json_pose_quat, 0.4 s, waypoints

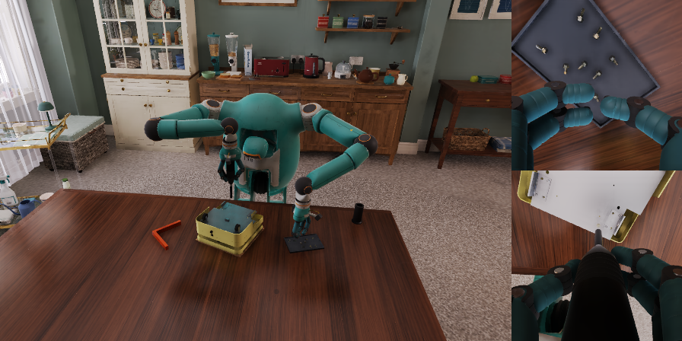R 290 -104 232, -5 0 -100, 9 -100 0, 22, tips 0 -20 145, 12 21 147, -12 18 146. L 418 199 46, 0 0 -100, 88 -48 0, 5, tips 0 12 130, 12 -10 131, -12 -11 130. Base. Camera 1555 115 922, -89 -8 -46, -9 100 1
{"right": {"position": [0.290, -0.104, 0.232], "rotation": [0.001, -0.999, -0.044, 0.025], "gripper": 0.022, "thumb": [0.000, -0.020, 0.145], "index": [0.012, 0.021, 0.147], "middle": [-0.012, 0.018, 0.146]}, "left": {"position": [0.418, 0.199, 0.046], "rotation": [0.000, 0.859, 0.512, -0.003], "gripper": 0.005, "thumb": [0.000, 0.012, 0.130], "index": [0.012, -0.010, 0.131], "middle": [-0.012, -0.011, 0.130]}, "base": [0.000, 0.000, 0.000]}

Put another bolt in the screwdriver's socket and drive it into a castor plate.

{"right": {"position": [0.290, -0.104, 0.233], "gripper": 0.007, "thumb": [0.000, 0.010, 0.130], "index": [0.012, -0.007, 0.134], "middle": [-0.012, -0.004, 0.136]}, "left": {"position": [0.419, 0.200, 0.012], "rotation": [-0.021, 0.790, 0.604, -0.104], "index": [0.012, -0.011, 0.131], "middle": [-0.012, -0.010, 0.131]}}
